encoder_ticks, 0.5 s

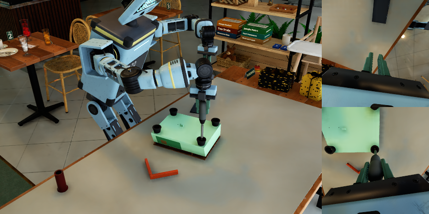R joints 113 35 -78 63 -95 101 -73, 625 -309 277, 0 1 -100, 99 17 0, 32. L joints 108 60 -81 117 -89 95 -34, 439 289 230, 0 0 -100, -100 0 0, 15. Torso joints 441. Base. Camera 1046 -1544 1060, -39 77 -51, 90 44 -4
3339,2449,1159,2761,969,3198,1219,32,3278,2735,1131,3374,1031,3134,1660,15,441,0,0,2048

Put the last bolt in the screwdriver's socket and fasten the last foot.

3318,2456,1156,2776,962,3177,1226,0,3278,2731,1129,3374,1029,3139,1664,15,442,0,0,2048
